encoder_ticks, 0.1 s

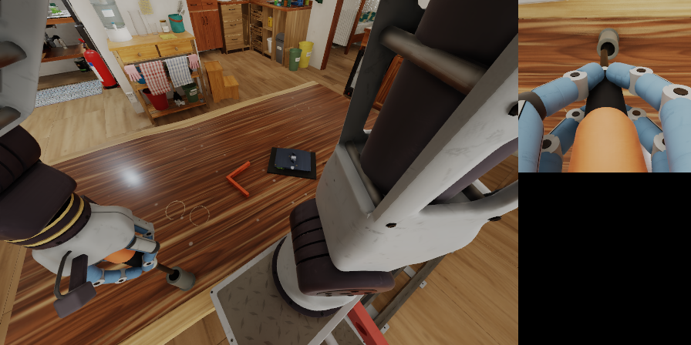R joints -57 0 132 0 51 -30, 470 279 1023, -3 -4 -100, 5 100 -4, 1, tips 19 -8 146, 18 9 146, -18 8 146, -18 -7 147. Torso joints 392. Base. Head -34 50. Camera 283 147 1359, 53 -36 -77, -56 -83 0
1401,2044,3553,2051,2625,1702,1,19,-8,146,18,9,146,-18,8,146,-18,-7,147,392,0,0,2048,1660,2617

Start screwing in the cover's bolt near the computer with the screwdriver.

1410,2037,3559,2051,2626,1692,0,18,2,141,18,-9,137,-18,-7,138,-18,11,138,392,0,0,2048,1661,2617
